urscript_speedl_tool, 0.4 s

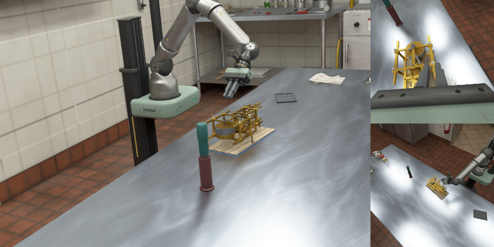R 125 509 1806, -50 65 -58, -73 5 68, 12. Base. Camera 1443, -3 32 95, 100 9 0

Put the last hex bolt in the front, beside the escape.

speedl(in_tool([-0.142, 0.043, -0.135, 0.05, -0.10, 0.68]), a=5)
rq_move(227)
set_base([0.000, 0.000, 0.000])
